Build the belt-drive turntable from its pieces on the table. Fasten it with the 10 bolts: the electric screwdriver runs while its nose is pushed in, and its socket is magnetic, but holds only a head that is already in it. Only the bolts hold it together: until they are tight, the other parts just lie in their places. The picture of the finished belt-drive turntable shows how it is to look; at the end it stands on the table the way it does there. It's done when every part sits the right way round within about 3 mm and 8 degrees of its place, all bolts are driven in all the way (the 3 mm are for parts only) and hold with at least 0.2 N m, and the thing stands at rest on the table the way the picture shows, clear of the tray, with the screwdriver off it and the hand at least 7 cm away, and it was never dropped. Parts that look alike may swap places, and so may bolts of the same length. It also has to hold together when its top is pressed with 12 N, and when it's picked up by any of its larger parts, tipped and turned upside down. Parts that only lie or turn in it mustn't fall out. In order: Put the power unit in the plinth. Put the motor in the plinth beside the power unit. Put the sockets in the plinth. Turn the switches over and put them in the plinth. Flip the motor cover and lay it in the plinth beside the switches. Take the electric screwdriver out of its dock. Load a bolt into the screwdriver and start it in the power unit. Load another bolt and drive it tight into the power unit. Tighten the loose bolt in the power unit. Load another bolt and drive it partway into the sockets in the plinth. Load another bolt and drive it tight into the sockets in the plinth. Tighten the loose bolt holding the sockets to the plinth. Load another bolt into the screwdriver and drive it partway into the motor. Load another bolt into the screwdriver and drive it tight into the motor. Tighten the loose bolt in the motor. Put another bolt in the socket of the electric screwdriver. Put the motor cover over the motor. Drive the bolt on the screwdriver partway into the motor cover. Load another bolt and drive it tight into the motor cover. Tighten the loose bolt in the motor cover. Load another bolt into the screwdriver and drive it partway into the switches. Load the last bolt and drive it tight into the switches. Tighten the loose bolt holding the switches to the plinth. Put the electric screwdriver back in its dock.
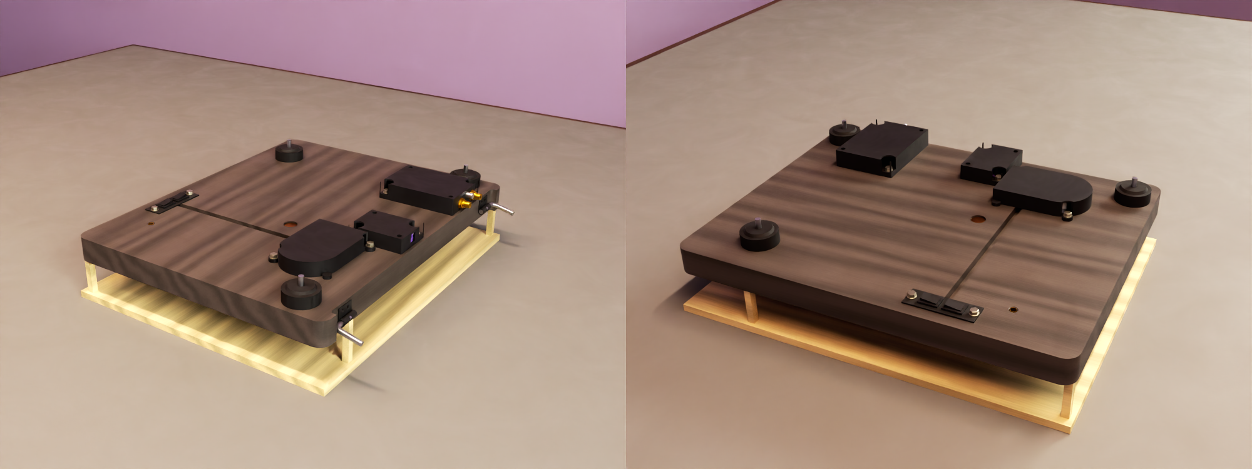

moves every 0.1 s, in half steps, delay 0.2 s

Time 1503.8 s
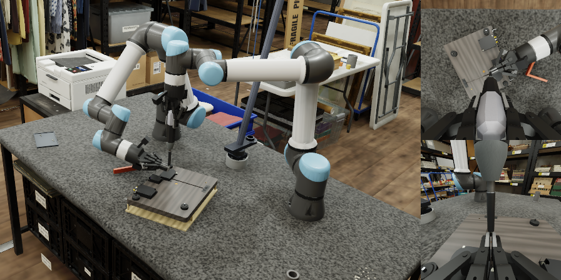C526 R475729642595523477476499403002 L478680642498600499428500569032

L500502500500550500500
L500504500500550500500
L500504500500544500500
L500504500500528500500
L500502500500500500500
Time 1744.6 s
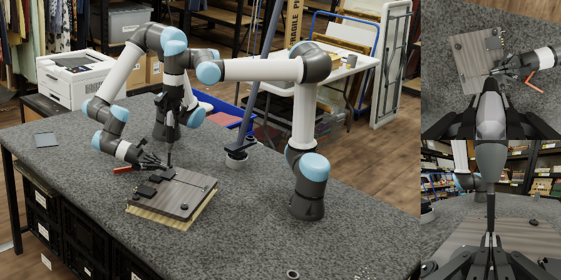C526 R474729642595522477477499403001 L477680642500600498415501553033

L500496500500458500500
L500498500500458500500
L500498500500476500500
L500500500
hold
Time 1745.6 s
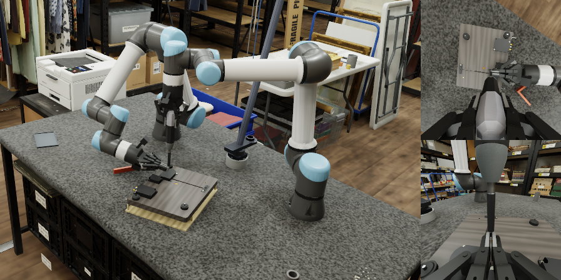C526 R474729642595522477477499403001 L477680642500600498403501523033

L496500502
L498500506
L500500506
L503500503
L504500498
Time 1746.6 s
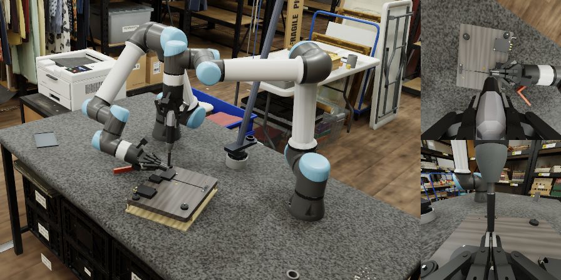C526 R474729642595522477477499403001 L477680642500600498403501523033

L500500503
L502500501
L503500500
L503500497
L500500497
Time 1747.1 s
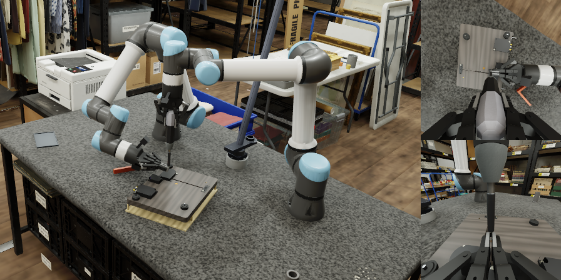C526 R474729642595522477477499403001 L477680642501600498403501523033

hold
L497500500
L499500502
L500500503
hold
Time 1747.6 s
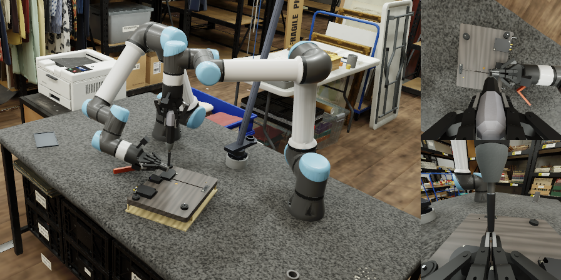C526 R474729642595522477477499403001 L477680642501600498403501523033

hold
L501500498502506501500
L501500498502522501500
L500500500500540500500
L498500499500550500500
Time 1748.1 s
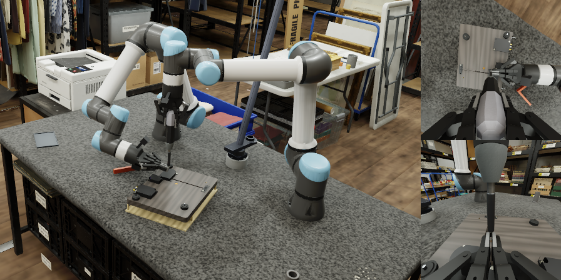C526 R474729642595522477477499403001 L477680642501600498403501523033

L498500499500550500500
L500502500500544500500
L502502501500532500500
L500502500500504500500
L500502500500484500500
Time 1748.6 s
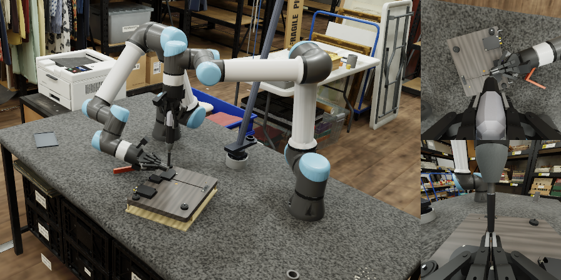C526 R474729642595522477477499403002 L477681642500600498422501562033

L500502500500486500500
hold
hold
hold
hold
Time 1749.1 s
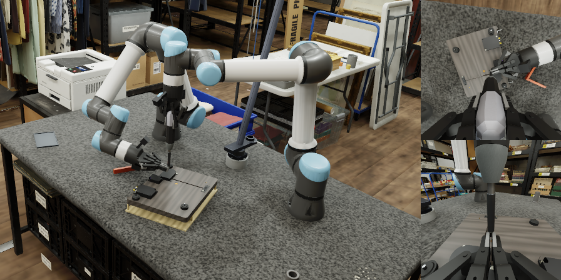C526 R474730642595522477477499403002 L477681642500600498420501560033

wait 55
L500500500500506500500
L500498500500518500500
L500496500500520500500
L500496500
L498496499500488500500
L498496499500464500500
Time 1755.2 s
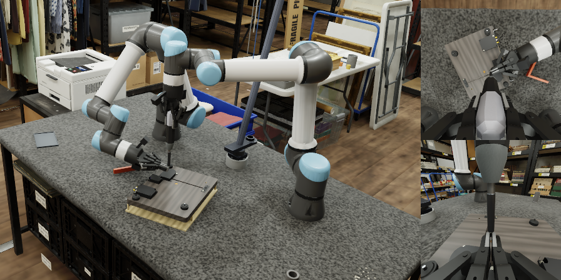C526 R474729642595522477477499403001 L477680642500600498427501568033

L500496500500448500500
L500496500499444502500
L500498500500458500500
L500498500500480500500
L500500500
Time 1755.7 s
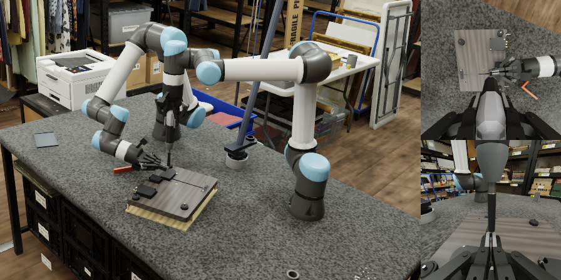C526 R474729642595522477477499403001 L477680642500600498408501539033

hold
L500500500
L503500500
hold
L500500497
L497498497
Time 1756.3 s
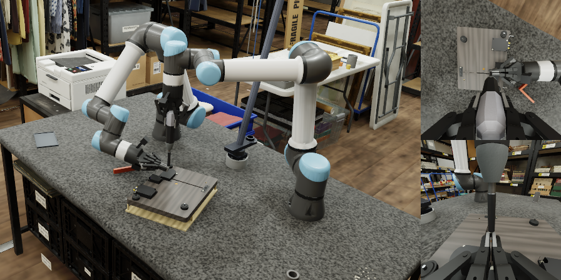C526 R474729642595522477477499403001 L477680642500600498405501531033

L496498502
hold
L502500504
L503500503
L504500498
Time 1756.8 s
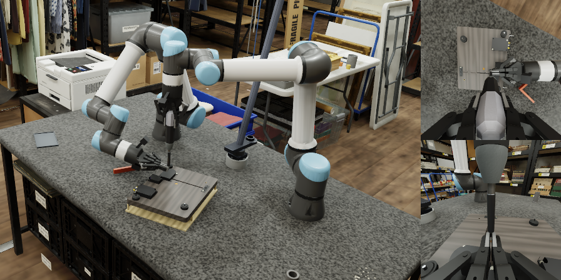C526 R474729642595522477477499403001 L476681642501600498405501531033

hold
L498498496
L496498499
L496498502
hold
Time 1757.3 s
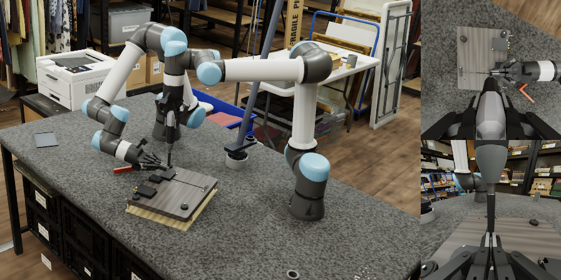C526 R474729642595522477477499403001 L477681642500600498405501531033

L502500501
hold
L503498500
L501498498
hold
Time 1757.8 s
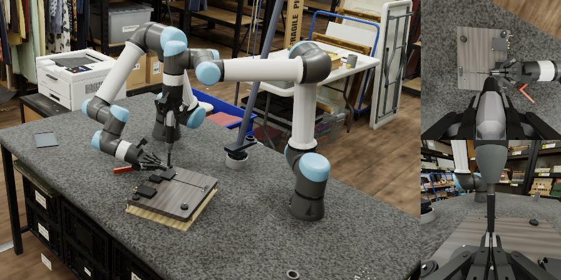C526 R474729642595522477477499403001 L477681642500600498405501531033

L498500499
L497500500
L499500502
hold
L502500501
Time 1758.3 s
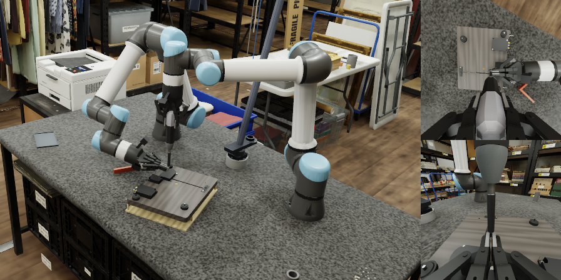C526 R474729642595522477477499403001 L477681642500600498405501531033

hold
L500500500500510500500
L498500499500530500500
L498500499500544500500
L500500500500550500500
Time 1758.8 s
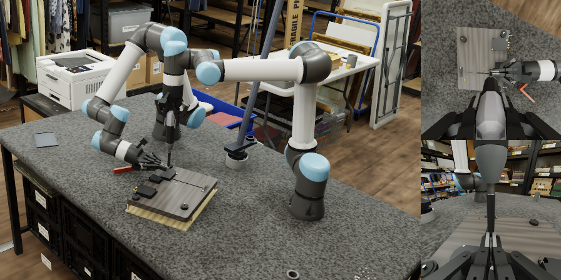C526 R474729642595522477477499403001 L477681642500600498405501532033

L500500500500548500500
L500500500500542500500
L500500500502524501500
L500502500502496501500
L500502500500484500500
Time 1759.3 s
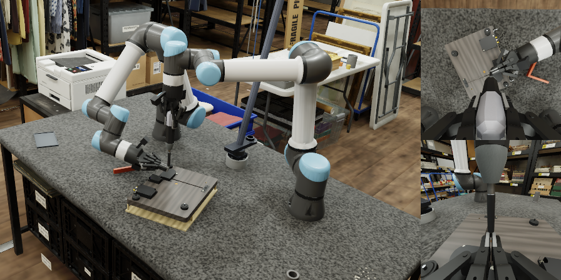C526 R474729642595522477477499403002 L477681642500600498429502570033

L500502500500490500500
hold
hold
hold
hold
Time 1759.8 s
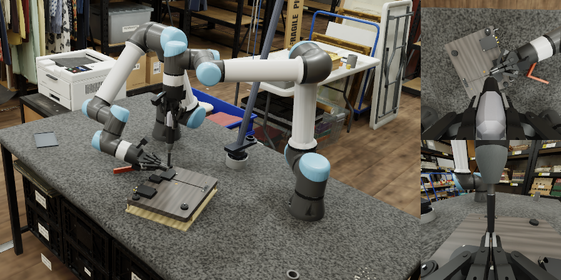C526 R474730642595522477477499403002 L477681642500600498426501567033

hold
hold
hold
hold
hold
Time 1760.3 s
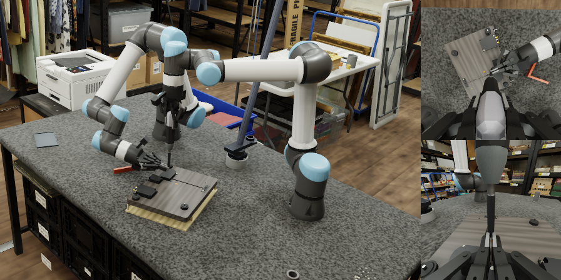C526 R474729642595522477477499403002 L477681642500600498426501567033

hold
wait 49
R500498500500500500508
hold
hold
R500500500
